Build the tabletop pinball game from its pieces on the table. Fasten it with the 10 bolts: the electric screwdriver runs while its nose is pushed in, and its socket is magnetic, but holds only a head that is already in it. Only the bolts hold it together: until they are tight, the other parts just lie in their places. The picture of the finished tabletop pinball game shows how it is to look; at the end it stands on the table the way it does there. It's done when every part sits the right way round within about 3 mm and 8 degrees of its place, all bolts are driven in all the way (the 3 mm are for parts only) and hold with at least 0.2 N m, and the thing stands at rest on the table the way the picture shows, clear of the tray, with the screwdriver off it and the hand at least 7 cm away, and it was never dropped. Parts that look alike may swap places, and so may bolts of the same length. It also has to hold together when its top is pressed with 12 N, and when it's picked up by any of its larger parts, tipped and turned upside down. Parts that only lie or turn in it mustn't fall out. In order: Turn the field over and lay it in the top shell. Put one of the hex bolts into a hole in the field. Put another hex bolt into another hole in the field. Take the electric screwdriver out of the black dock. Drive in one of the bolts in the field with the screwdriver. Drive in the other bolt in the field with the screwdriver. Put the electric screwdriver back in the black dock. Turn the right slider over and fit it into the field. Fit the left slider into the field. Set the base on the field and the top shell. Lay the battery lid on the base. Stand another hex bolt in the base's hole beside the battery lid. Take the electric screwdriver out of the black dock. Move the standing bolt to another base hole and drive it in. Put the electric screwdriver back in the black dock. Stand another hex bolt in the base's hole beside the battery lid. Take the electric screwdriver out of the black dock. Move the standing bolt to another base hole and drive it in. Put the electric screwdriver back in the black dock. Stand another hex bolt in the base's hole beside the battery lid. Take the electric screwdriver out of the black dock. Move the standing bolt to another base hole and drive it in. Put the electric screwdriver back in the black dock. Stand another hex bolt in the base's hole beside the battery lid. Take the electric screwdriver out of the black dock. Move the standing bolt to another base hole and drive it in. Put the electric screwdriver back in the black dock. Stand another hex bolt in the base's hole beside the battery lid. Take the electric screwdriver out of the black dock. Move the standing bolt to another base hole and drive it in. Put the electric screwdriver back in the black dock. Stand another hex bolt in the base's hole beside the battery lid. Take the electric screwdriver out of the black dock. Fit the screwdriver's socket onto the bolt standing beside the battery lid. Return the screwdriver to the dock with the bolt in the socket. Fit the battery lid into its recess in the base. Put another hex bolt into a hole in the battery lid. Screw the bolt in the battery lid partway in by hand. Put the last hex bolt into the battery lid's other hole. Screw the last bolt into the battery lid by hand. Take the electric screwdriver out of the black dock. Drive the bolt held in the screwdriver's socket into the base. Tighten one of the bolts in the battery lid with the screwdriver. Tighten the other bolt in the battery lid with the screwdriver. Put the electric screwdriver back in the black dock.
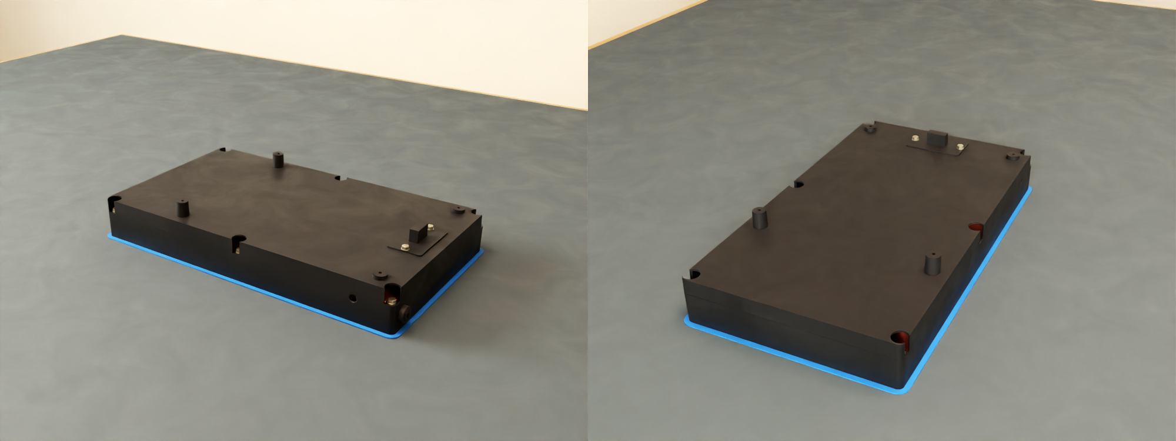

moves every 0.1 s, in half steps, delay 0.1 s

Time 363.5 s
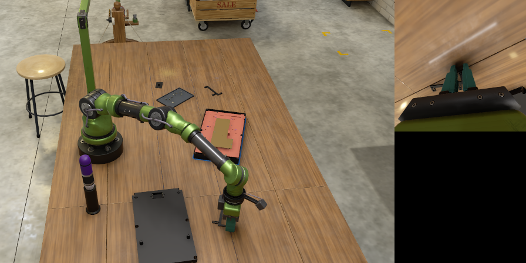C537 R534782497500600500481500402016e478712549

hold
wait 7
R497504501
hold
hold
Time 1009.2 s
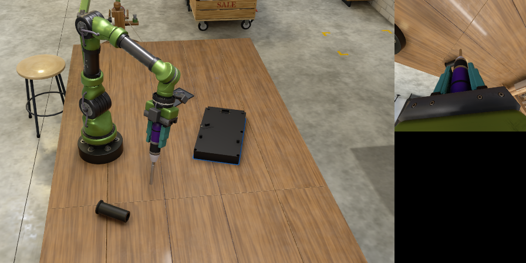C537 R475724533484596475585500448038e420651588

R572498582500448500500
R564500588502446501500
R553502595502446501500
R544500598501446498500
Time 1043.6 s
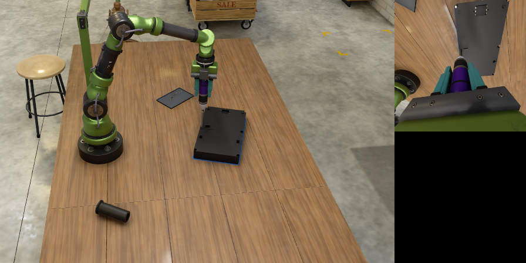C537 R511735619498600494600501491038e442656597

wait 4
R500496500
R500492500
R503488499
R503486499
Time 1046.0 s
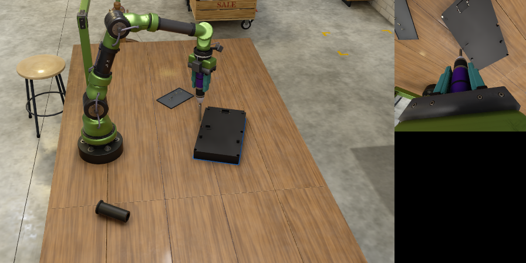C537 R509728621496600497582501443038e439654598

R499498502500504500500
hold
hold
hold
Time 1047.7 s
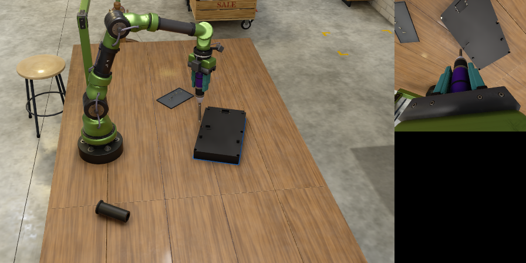C537 R508728621496600497580501440038e439654598

hold
hold
hold
hold
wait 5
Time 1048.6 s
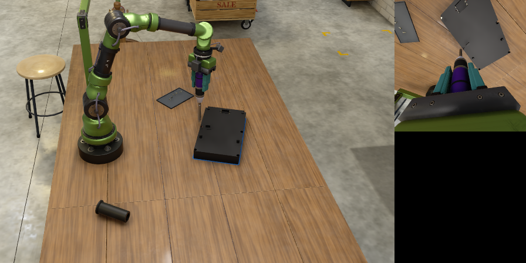C537 R508728621496600497580501440038e439654598

hold
hold
hold
hold
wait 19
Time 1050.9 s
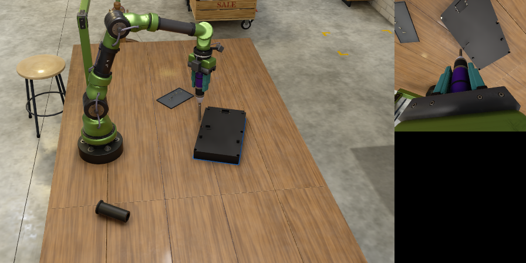C537 R508728621496600497580501440038e439654598

hold
hold
hold
hold
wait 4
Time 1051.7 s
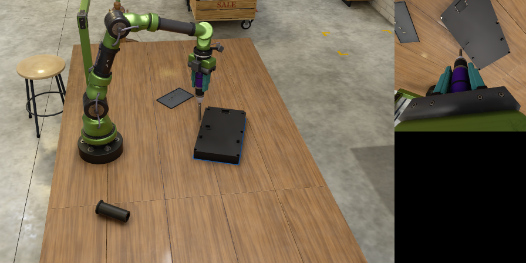C537 R508728621496600497580501440038e439654598

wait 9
R501498492
R499498477
R495500458
R490500440
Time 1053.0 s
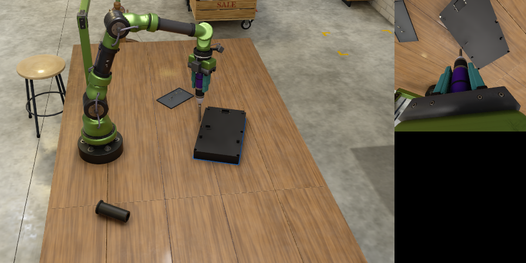C537 R508728619496600497580501440038e438654598

R489498423
R488496408
R489494406
R491496411
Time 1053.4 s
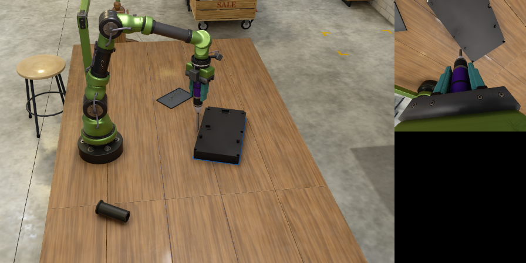C537 R506728603496600497580501440038e434653594

R494500422
R493504439
R495510458
R497516478
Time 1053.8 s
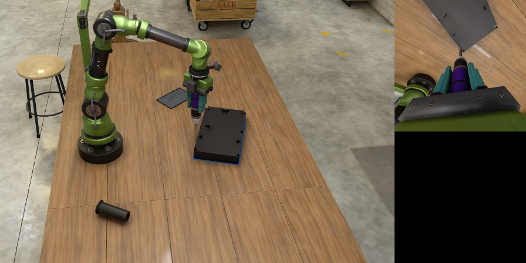C537 R504729586496600497580501440038e431652591

R499514491
R501506498
hold
hold
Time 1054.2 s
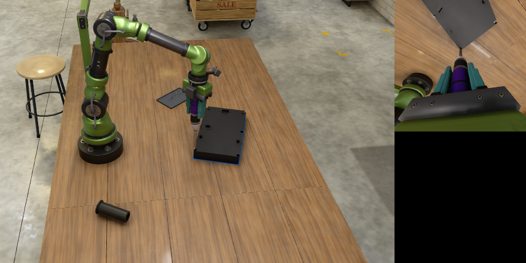C537 R504732582496600497580501440038e432652591

hold
hold
hold
hold
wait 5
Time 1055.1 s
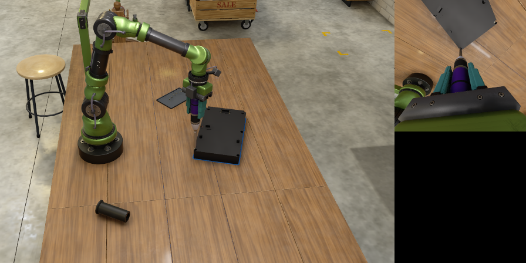C537 R504732583496600497580501440038e432652591

hold
hold
hold
hold
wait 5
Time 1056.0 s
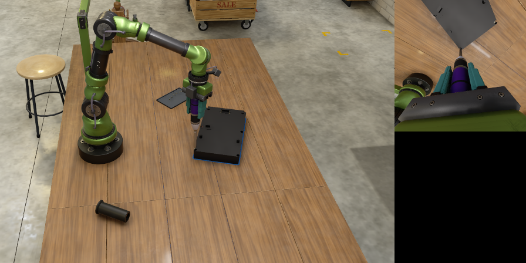C537 R504732583496600497580501440038e432652591

R500504500
R501514503
R501516503
R501510503
R500504500
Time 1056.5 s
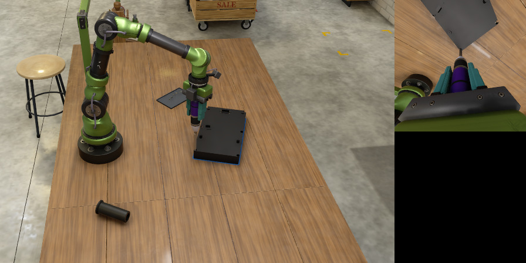C537 R504734583496600497580501440038e433652591

R500500500
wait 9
R500500500
R500502500
R500502500
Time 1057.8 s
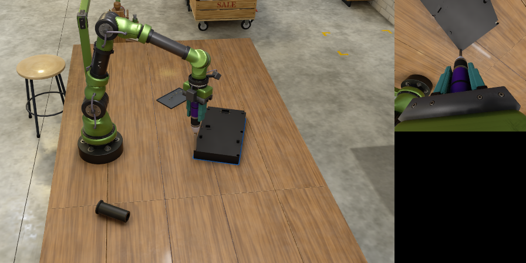C537 R504735583496600497580501440038e433653591

R500502500
R503500499
R502500501
R499498502
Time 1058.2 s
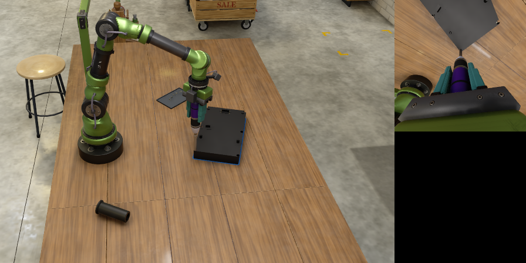C537 R504736583496600497580501440038e434653591

R497498503
hold
R498498499
R499498497
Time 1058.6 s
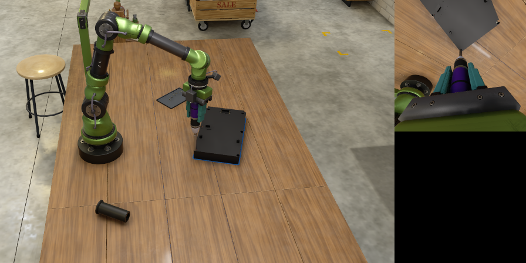C537 R504736583496600496580501440038e433653591

R499498496
R503498497
R504498499
R503498503497500501500
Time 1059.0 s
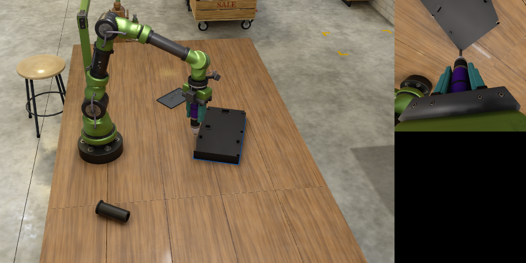C537 R504736583496600497580501440038e433653591

R503498505
R498498506
R496498505501500498500
R494498500
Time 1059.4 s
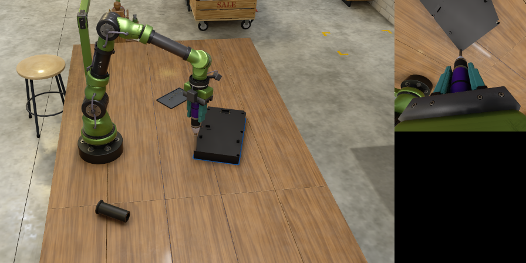C537 R505736583495600496580501440038e434653591

R495498496
R498498493
R502498494
R508498496
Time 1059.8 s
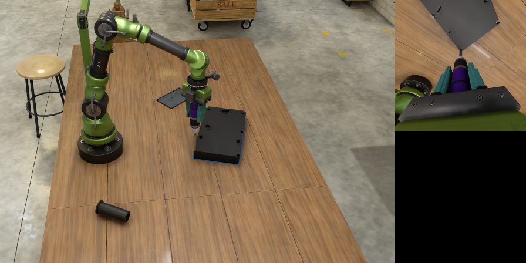C537 R504736583497600497580501440038e433652591

R506498500
R503498503
R501500504
R496500505
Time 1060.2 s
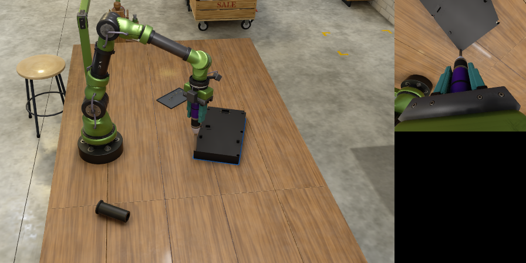C537 R505736583495600497580502440038e434653591

hold
R496498501
R497498497
R499498496
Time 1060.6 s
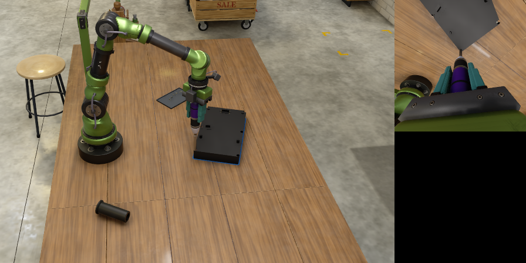C537 R504736583496600496580500440038e433653591

R503498497501500503500
R504498499
R504500501
R503500503498500499500
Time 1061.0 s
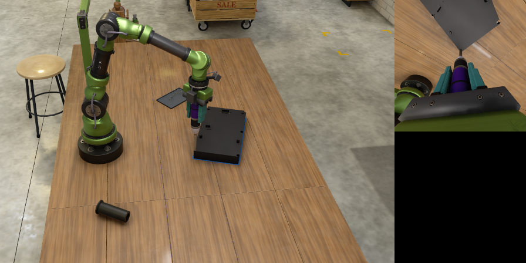C537 R504736583496600497580502440038e434653591

R501500504
R499500502
R498500499
hold
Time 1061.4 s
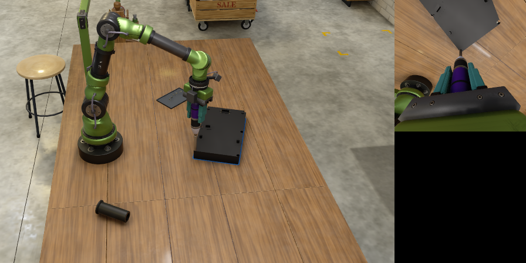C537 R505737583495600496580501440038e434653591

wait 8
R500500500
R500502500
R500504500
R500506500
R500510500
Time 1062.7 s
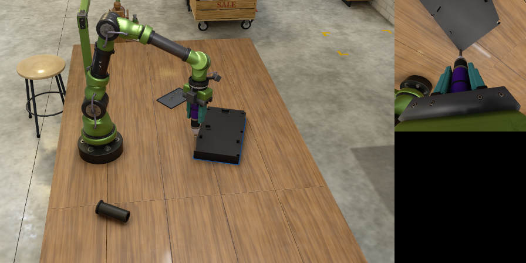C537 R504737583496600496580501440038e434653591

R500510500
R500510500
R500512500
R500512500
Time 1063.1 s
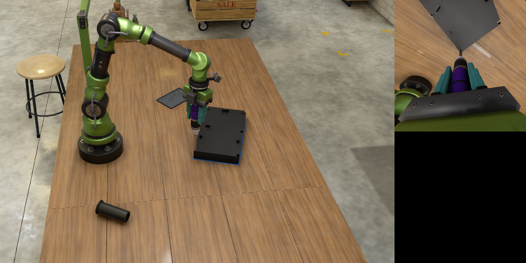C537 R505738583495600496580501440038e435653591

R500512500
R500514500
hold
R497514501
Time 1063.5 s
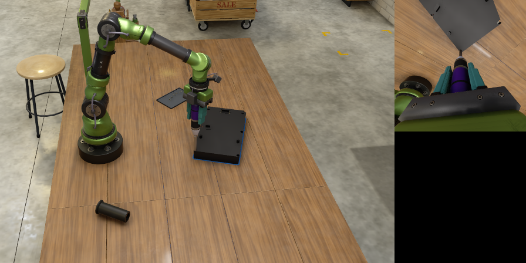C537 R505738583495600496580501440038e435653591

hold
R498514499
hold
hold
